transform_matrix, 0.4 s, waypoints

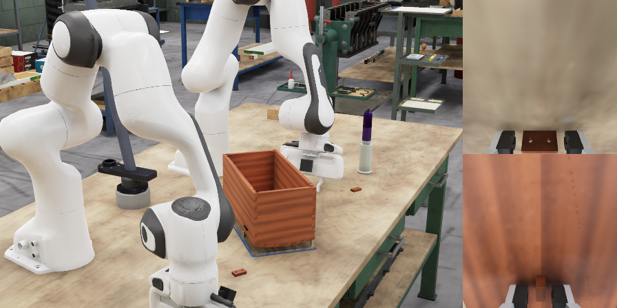R 554 -552 25, 0 0 -100, 98 -18 0, 20. L 416 324 17, 2 -34 -94, 100 6 0, 43. Camera 1131 -1455 757, -46 83 -32, 88 48 -1
right matrix: 0.180 0.984 0.000 0.554 0.984 -0.180 0.003 -0.552 0.003 -0.001 -1.000 0.025; gripper: 0.020
left matrix: -0.060 0.998 0.022 0.416 0.938 0.064 -0.341 0.324 -0.341 0.000 -0.940 0.017; gripper: 0.043

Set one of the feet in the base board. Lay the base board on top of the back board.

right matrix: 0.180 0.984 0.001 0.555 0.984 -0.180 0.003 -0.552 0.003 0.000 -1.000 0.021
left matrix: -0.060 0.998 0.022 0.416 0.938 0.063 -0.340 0.324 -0.341 0.000 -0.940 0.017; gripper: 0.006
